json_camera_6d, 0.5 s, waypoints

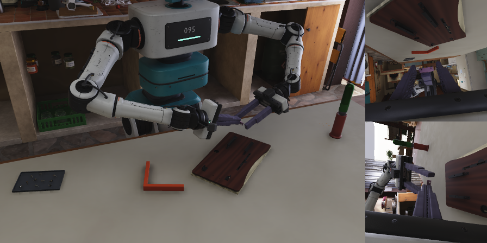R 193 -4 1231, 78 2 63, -29 89 34, 1. L 219 0 1248, -79 57 -25, 54 44 -71, 50. Base. Camera 774, 2 -85 -52
{"right": {"position": [0.193, -0.004, 1.231], "rotation": [0.555, 0.447, -0.702, -0.293, 0.894, 0.338], "gripper": 0.001}, "left": {"position": [0.219, 0.000, 1.248], "rotation": [0.295, 0.692, 0.659, 0.545, 0.445, -0.711], "gripper": 0.050}, "base": [0.000, 0.000, 0.000]}

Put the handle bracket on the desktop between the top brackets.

{"right": {"position": [0.192, -0.004, 1.231], "rotation": [0.555, 0.442, -0.705, -0.289, 0.897, 0.335], "gripper": 0.000}, "left": {"position": [0.258, -0.030, 1.265], "rotation": [0.362, 0.685, 0.633, 0.523, 0.412, -0.746], "gripper": 0.050}, "base": [0.000, 0.000, 0.000]}
